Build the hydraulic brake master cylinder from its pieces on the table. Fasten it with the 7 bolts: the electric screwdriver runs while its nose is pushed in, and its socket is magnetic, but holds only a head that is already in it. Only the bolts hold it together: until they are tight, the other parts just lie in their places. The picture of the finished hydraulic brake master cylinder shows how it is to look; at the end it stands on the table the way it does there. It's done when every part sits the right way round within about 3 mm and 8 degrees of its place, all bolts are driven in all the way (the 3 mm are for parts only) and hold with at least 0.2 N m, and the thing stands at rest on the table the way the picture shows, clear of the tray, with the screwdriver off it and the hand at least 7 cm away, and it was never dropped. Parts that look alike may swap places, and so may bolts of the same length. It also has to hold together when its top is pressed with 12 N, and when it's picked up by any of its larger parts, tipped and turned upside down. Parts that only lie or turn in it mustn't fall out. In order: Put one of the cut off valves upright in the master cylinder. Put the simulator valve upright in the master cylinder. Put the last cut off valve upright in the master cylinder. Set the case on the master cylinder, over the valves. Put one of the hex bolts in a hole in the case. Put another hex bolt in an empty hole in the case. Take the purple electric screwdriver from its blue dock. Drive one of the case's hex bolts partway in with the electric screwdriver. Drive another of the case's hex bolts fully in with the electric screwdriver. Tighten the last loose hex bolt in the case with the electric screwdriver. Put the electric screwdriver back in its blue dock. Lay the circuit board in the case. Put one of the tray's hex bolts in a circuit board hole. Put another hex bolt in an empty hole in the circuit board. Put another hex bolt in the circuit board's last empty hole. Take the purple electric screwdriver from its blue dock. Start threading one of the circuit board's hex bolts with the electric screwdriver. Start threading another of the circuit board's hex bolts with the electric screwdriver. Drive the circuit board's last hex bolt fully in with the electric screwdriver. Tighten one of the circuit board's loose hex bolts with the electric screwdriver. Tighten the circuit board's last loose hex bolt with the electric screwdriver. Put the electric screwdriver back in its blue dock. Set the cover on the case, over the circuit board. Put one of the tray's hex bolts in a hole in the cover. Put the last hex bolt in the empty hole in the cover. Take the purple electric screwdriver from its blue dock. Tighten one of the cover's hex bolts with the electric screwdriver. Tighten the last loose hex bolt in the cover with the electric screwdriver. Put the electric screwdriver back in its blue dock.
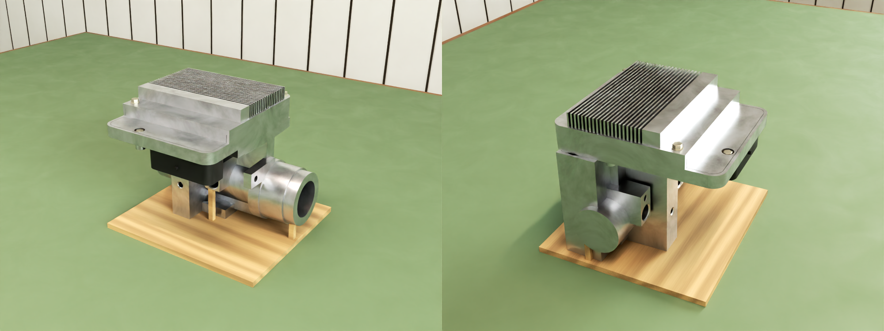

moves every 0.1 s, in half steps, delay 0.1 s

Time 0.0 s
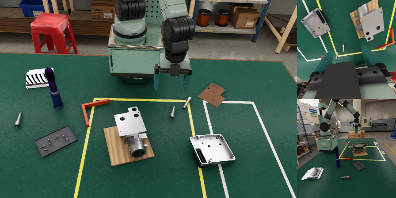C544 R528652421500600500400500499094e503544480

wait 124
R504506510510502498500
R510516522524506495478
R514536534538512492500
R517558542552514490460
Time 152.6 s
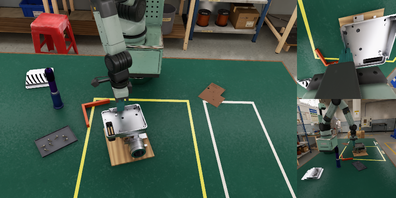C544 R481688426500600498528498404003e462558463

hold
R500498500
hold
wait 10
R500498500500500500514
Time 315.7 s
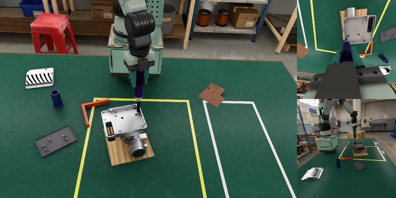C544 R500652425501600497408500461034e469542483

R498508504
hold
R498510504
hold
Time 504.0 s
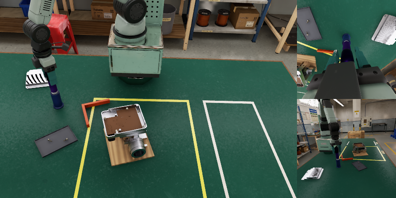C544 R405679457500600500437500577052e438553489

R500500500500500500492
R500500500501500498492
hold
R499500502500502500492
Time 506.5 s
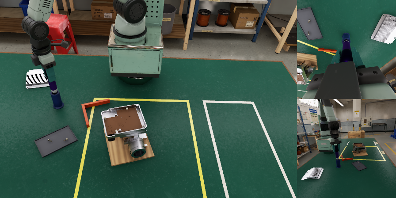C544 R405675458501600500437500578035e439551491

R503412499
R500408500
R509412495500496500500
R534418475500490500500
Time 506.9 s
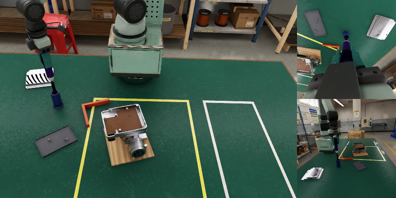C544 R406656458501600500437500578035e449543498

R557428457500482500500
R572442448500474500500
R578456444500470500500
R580466439500468500500
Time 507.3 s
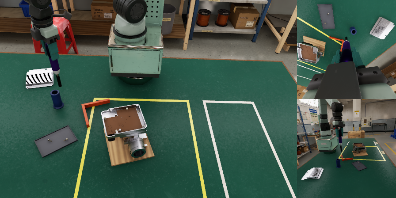C544 R419642449500600500426500567035e460538501

R581474437500468500500
R586478435500466500500
R585484438500466500500
R586490435501466498500
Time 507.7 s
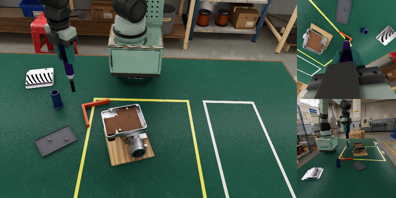C544 R437637435500600501411500546035e466537499

R585494434501470498500
R587498433500470500500
R583506437500474500500e499516461
R577518441498480499500
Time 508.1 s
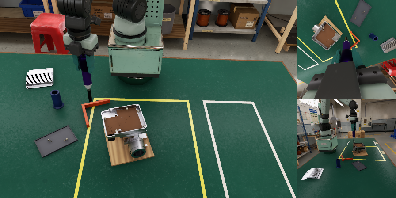C544 R456636421500600501403499525035e468539492

R567530450498486499500
R538538473
R515540489
R503534499
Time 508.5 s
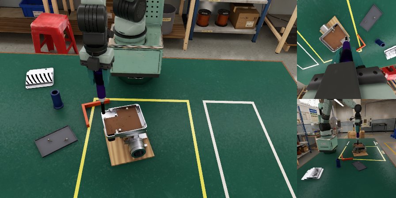C544 R467643412500600501401500517035e468543483

R500520500
R500508500
hold
hold
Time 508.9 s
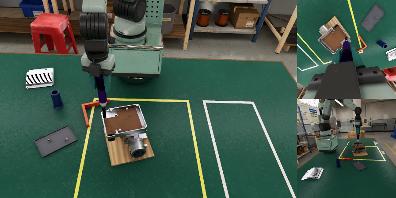C544 R468647412500600501401500517035e467544480

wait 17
R499498502
hold
R499502502
R502504501
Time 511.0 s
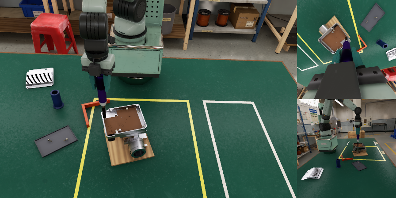C544 R467647412500600501401500517035e467544480

R500504500
R499504502
R499506502
R499506502
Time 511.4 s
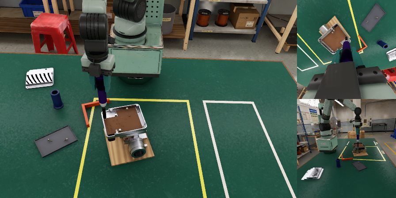C544 R468648412500600500401500517035e467544480

R498508504
R498510504
hold
R499508502
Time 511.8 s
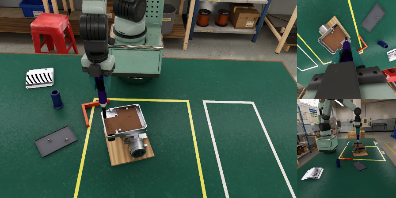C544 R468649413501600500401501517035e467544480

R499510502502500501500
R499510502
hold
R502508501
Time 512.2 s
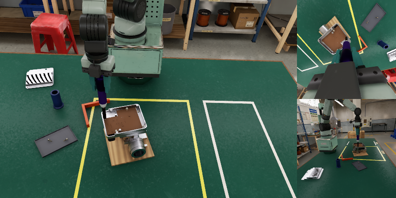C544 R468649412501600500401501517035e467544480

hold
hold
hold
hold
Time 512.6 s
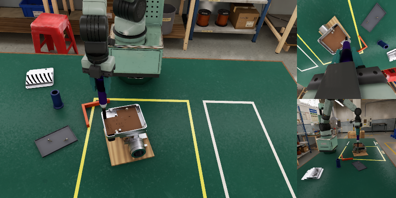C544 R468649412500600500401500517035e467545479

hold
hold
hold
hold
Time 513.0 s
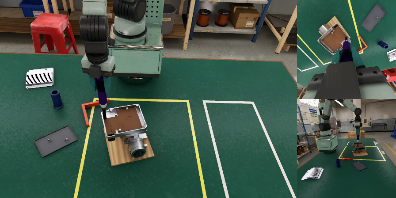C544 R468649412500600500401500517035e467545479

hold
hold
hold
hold
